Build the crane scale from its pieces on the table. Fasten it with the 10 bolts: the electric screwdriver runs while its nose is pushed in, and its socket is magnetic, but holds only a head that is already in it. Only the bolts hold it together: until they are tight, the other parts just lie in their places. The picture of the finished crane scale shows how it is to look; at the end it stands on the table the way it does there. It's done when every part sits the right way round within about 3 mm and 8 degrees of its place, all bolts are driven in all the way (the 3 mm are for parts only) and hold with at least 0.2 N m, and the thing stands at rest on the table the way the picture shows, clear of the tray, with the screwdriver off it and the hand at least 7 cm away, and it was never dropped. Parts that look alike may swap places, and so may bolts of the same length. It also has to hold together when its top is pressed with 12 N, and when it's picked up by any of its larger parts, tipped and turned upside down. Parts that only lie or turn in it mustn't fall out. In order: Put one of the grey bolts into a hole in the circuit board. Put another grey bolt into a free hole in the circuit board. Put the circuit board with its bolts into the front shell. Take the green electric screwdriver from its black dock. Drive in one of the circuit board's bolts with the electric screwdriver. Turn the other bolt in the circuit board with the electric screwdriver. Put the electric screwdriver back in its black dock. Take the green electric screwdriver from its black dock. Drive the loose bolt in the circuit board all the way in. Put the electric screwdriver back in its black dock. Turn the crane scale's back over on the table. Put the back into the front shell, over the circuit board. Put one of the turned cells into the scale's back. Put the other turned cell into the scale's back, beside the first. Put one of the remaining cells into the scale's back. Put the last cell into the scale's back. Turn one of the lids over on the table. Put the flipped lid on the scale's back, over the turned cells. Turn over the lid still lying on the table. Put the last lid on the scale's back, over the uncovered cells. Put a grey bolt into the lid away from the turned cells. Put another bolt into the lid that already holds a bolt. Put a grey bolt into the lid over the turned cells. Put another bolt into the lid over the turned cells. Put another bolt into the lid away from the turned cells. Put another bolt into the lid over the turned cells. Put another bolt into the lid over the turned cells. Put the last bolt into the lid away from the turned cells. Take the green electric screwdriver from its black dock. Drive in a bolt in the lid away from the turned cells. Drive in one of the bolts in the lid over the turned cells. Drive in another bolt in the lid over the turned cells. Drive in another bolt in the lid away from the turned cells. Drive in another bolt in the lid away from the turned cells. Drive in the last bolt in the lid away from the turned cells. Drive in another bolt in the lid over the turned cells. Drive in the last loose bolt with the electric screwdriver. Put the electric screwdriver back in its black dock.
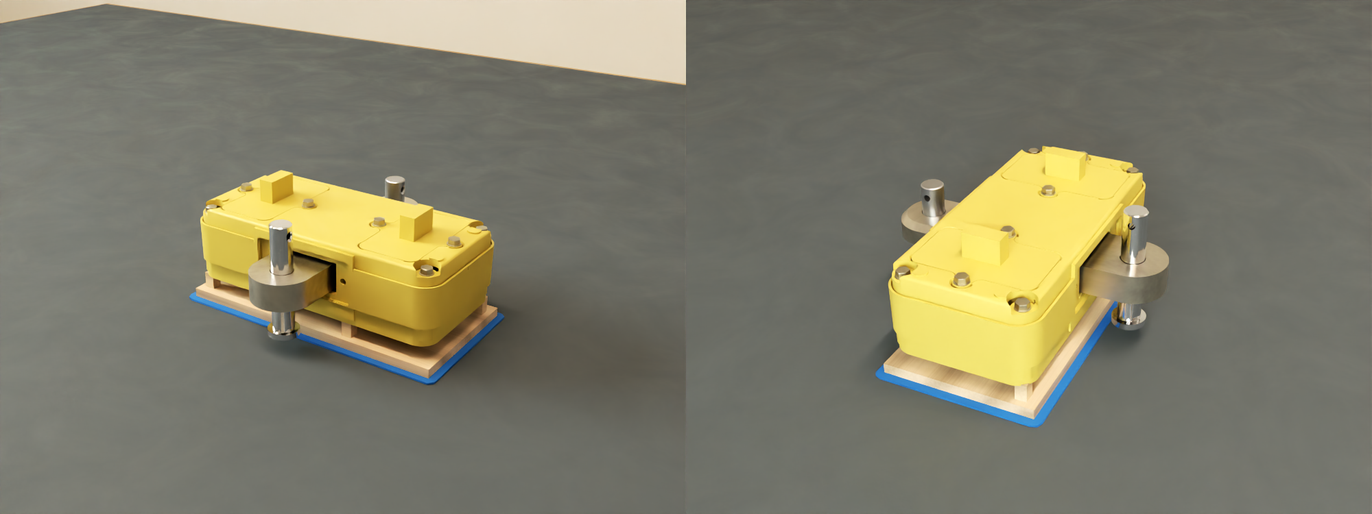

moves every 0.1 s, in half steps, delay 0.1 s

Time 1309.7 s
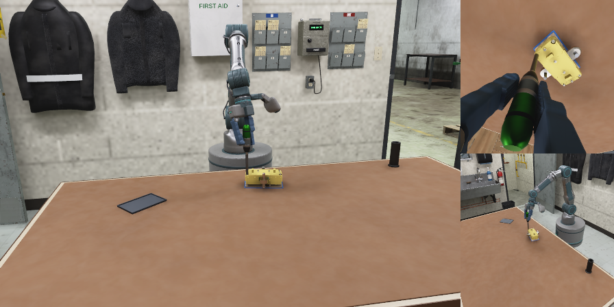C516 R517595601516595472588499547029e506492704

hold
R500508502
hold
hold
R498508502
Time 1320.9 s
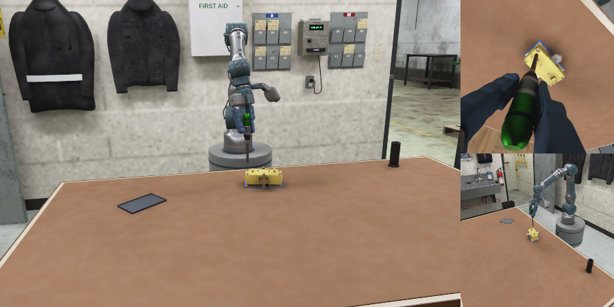C516 R518586614516595472588499547029e506490720

hold
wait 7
R498498502
R498502502
R500506502
R500508502
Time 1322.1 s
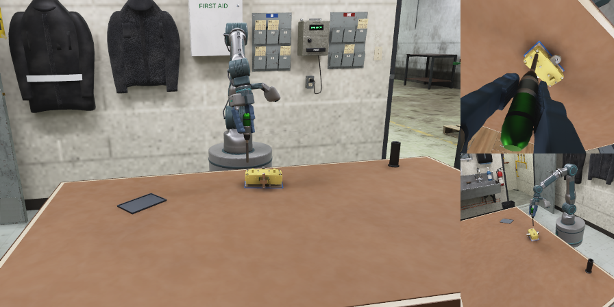C516 R518586614516595473588499547029e506490720

R498508502
R498508502
R498506502
R500506504
R500506504
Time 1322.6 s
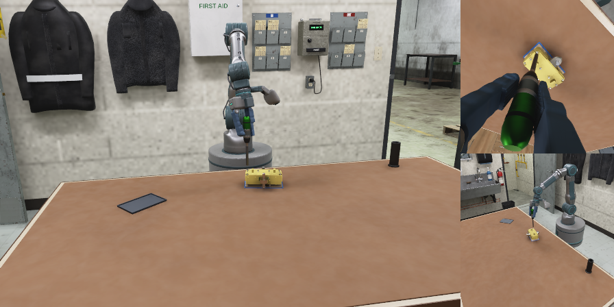C516 R517589614516595473588499547029e506490719

R500508504
R498506504
R498506504
R500504504
R502504502
